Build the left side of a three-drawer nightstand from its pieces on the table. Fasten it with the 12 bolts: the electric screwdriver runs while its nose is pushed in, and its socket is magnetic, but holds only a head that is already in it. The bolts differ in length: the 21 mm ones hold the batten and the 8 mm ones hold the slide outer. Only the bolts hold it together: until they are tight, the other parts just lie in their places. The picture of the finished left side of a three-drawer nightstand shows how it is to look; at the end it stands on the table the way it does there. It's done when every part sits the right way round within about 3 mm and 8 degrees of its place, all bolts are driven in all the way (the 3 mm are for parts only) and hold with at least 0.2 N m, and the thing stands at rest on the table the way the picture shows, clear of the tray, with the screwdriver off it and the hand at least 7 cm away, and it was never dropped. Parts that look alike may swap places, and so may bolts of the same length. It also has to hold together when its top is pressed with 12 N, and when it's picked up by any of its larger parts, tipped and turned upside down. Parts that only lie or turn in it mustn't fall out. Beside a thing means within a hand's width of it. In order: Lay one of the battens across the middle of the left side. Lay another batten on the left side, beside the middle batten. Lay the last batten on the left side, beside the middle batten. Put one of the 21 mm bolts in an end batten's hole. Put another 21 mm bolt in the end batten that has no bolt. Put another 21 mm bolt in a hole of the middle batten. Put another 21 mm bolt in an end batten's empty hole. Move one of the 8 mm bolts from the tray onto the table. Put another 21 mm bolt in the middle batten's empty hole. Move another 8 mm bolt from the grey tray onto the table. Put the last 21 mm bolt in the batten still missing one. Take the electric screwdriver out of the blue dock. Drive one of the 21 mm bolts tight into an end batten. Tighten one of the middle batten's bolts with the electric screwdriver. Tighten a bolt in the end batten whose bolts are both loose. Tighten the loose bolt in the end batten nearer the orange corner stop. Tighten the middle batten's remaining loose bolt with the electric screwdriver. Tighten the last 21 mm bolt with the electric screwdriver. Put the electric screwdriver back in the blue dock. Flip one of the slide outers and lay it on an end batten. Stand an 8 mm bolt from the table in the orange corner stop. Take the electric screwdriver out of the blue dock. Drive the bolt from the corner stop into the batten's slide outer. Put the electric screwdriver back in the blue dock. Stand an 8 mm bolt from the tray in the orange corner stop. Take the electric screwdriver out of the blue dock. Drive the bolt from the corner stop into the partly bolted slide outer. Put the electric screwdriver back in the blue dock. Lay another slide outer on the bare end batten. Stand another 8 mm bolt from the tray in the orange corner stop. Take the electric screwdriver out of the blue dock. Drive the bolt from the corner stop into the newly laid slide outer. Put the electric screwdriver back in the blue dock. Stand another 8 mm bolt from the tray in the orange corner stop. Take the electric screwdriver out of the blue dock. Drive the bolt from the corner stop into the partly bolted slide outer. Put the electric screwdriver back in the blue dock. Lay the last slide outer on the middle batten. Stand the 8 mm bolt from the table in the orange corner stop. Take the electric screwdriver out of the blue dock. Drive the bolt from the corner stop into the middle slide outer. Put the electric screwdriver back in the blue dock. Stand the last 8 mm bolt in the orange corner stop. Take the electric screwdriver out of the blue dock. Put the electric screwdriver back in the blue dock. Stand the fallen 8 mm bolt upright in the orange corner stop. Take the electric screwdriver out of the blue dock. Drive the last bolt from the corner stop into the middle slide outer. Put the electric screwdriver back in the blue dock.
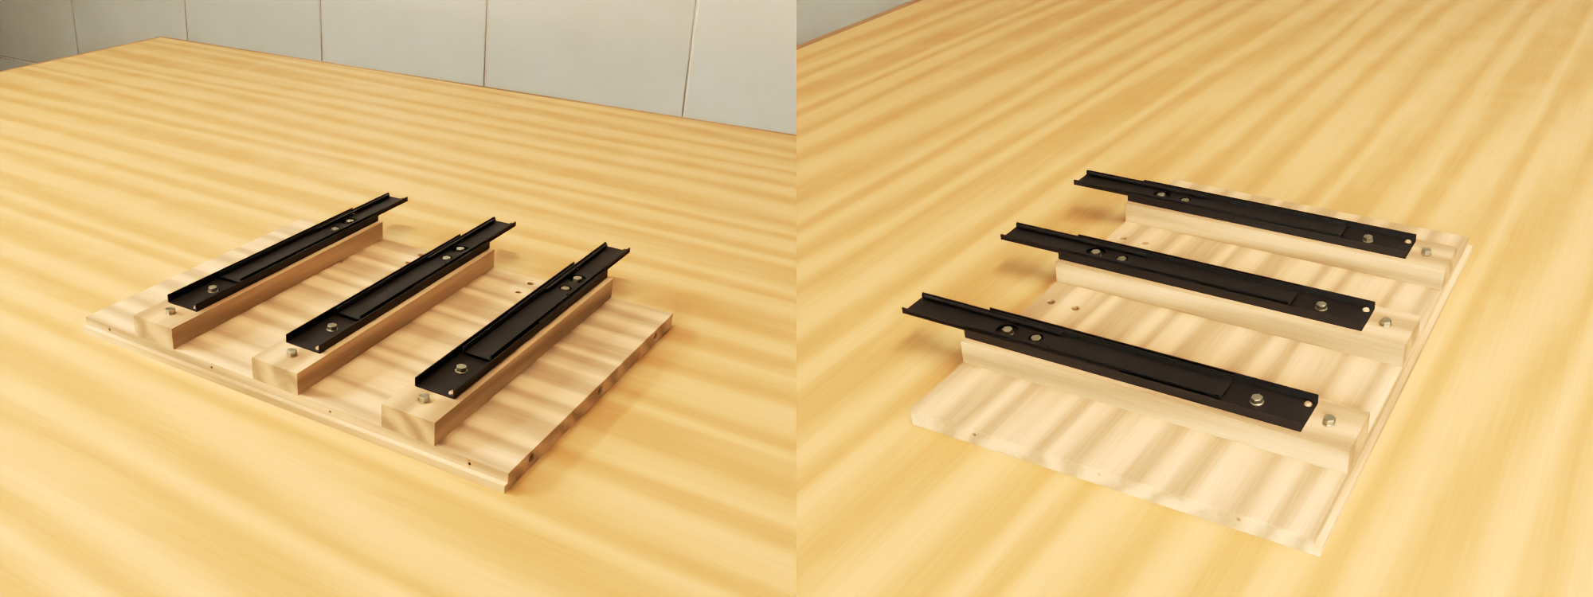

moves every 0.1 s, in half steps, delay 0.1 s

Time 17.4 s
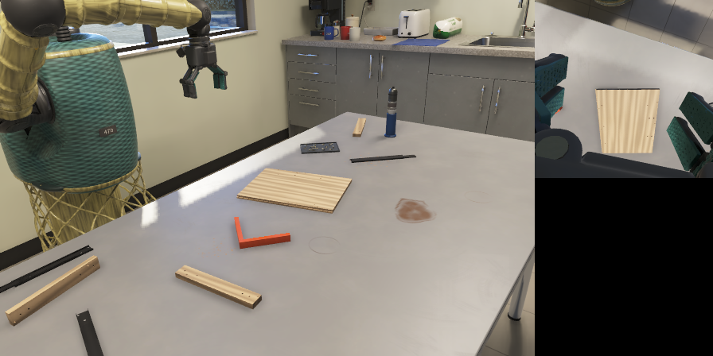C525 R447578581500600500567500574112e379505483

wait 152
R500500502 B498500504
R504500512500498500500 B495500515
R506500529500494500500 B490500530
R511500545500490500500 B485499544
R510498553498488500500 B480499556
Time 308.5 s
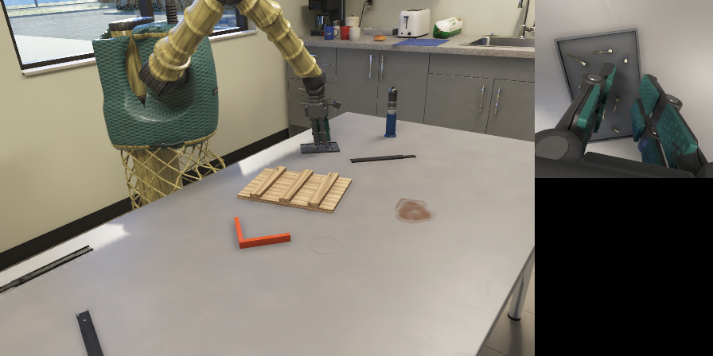C525 R546643635510599495459499409026e474503581

hold
hold
hold
hold
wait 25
R500500500500500500493
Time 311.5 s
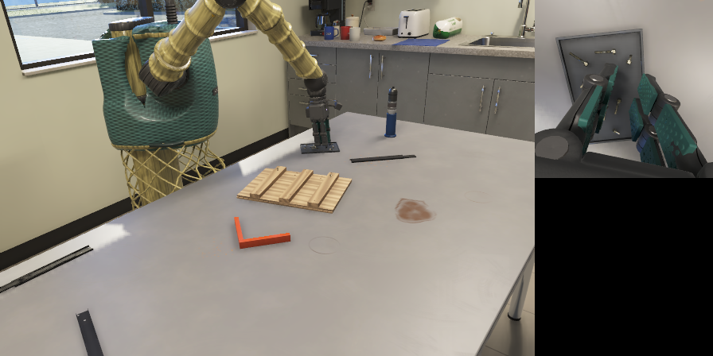C525 R546643635509599496460500409027e474503581

R500502500
R498504502498498500488
R499506504498496500500e506506497
R499508504500494500500
R498512502
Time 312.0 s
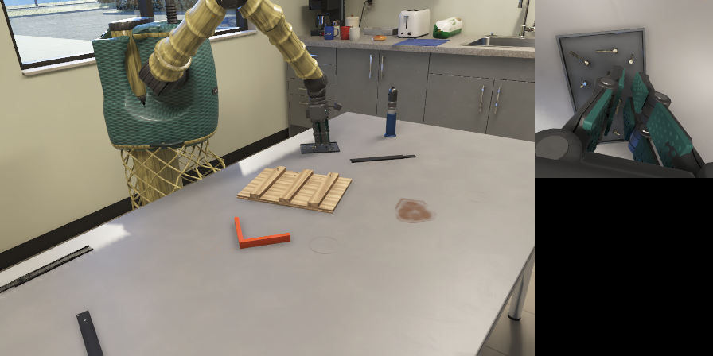C525 R546644636509599495462499407012e475504580

R498512500500496500500
R500510502
R500508500
R500508500
R498508500
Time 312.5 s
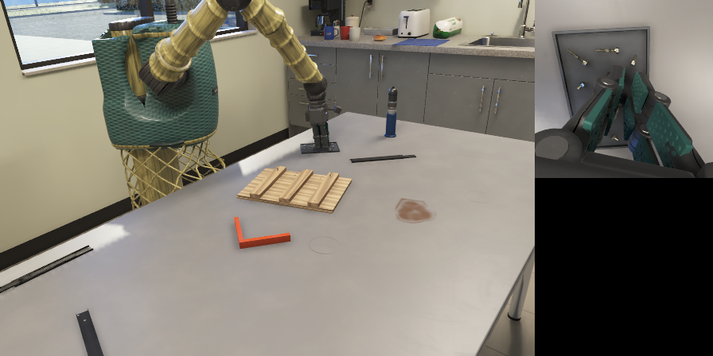C525 R545647636509599496464499407012e476505581

R498506502
R500504502
R500504500
R500504500
R500500500
hold
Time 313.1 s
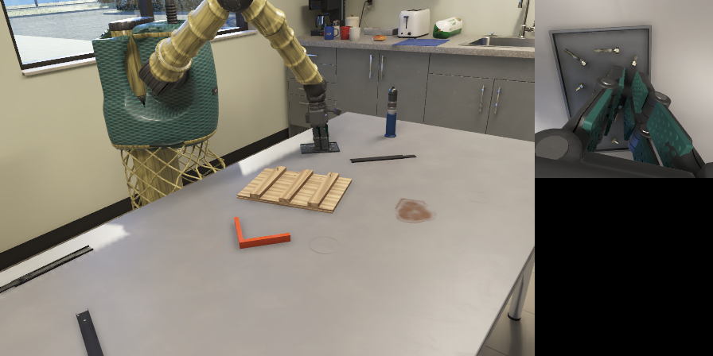C525 R545648636509599496464499407012e477506581

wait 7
R498500498500500500494
R498500498500500500494
R500502500500500500489
hold
hold
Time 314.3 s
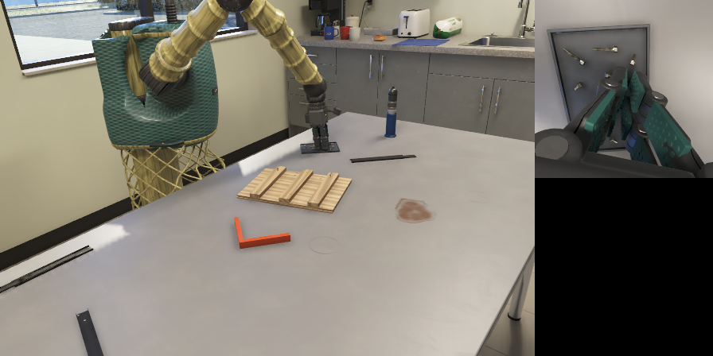C525 R545648635509599496464500407006e476506581

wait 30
R500500500
R500496500
R500490502
R500480500497504496500
R499468494495508493500
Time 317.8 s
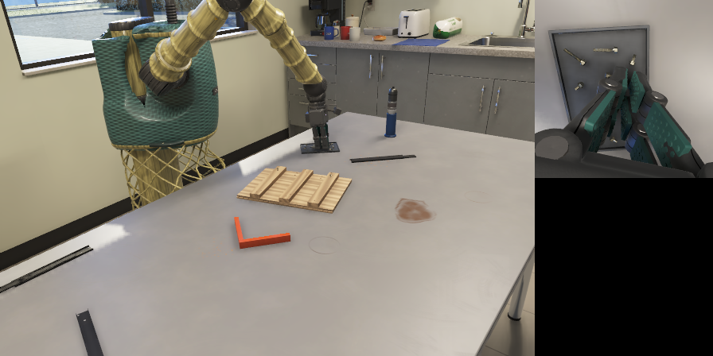C525 R545647635510599496463499407006e475504582

R496456486494514489500
R495450479492522485500e467446523
R491446469485528482500
R488444459480534477500e466426555
R485446452476540473500
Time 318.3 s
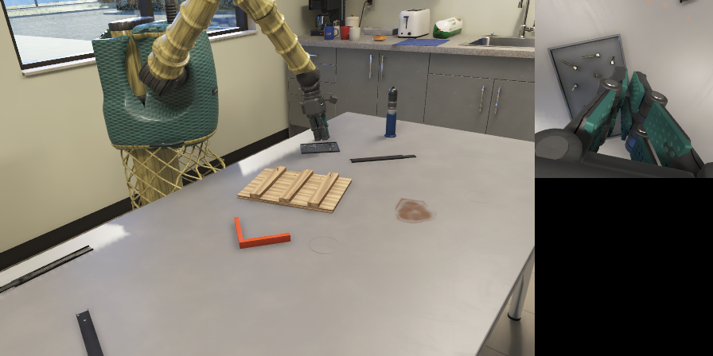C525 R544636630520597486449498414006e468492587

R483452442474544471500
R482460434470546474500e494454570
R480468428466546475500
R477476427464548477500e528482571
R478482428461548481500
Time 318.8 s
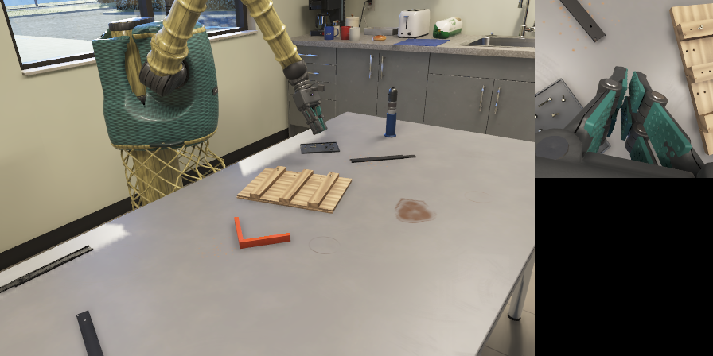C525 R539624614532582453418498442006e464477605

R476490429460548486500e560510578
R476494433458548488500
R476498435458548492500e575536574
R477500437457548494500
R477504437455548498500e583562557
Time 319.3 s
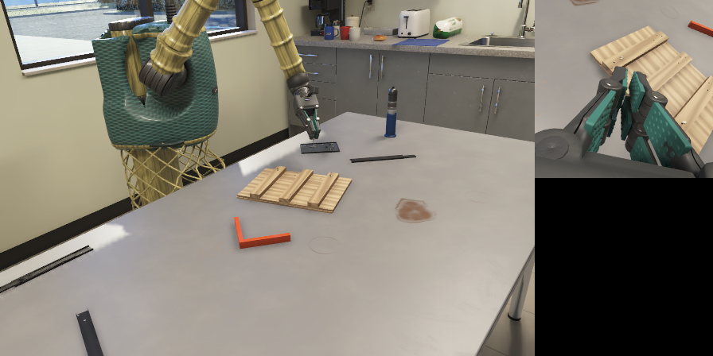C525 R532620593509551415401498489006e482483627

R479506436456546502500
R478510443460544506500
R479510453465540507500e569576518
R485512464471534508500
R490514473475528508500
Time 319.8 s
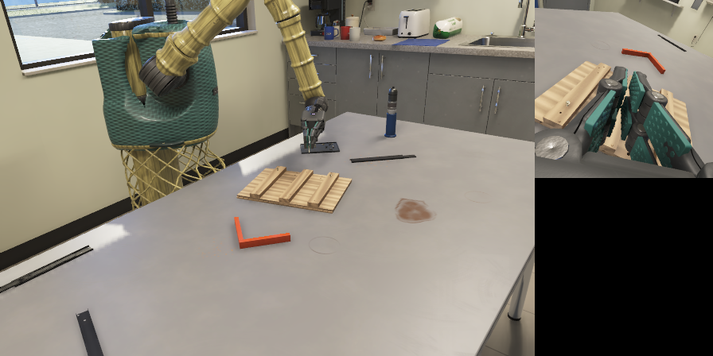C525 R527622577471518406404499529006e501501634

R493514481480522505500
R496510488488514504500
R497504494494508503500
hold
hold
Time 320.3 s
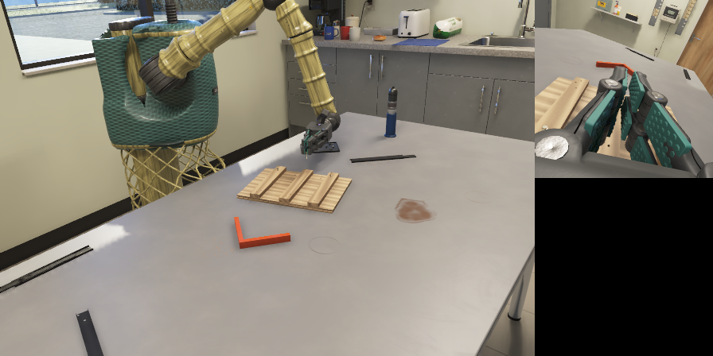C525 R525625573456505410410500544006e507510635

hold
hold
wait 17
R498500500
R498506498
R495514497
